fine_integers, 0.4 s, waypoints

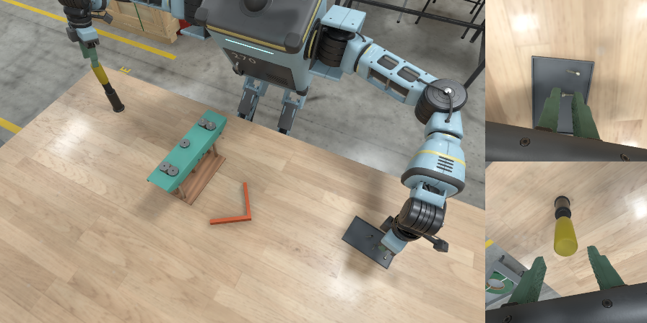R 395 -505 249, 21 -7 -98, 34 94 0, 58. L 494 598 54, 0 0 -100, 95 -32 0, 17. Base. Camera 904 369 901, -47 -27 -84, -46 89 -2
39501,-50544,24855,5102,28789,-525,5796,49395,59848,5428,-25481,-18318,-33,1716,0,0,0

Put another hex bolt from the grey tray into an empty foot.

39500,-50553,24855,5104,28790,-530,5796,47602,58194,6791,-20907,-23410,62,1716,2,11,1
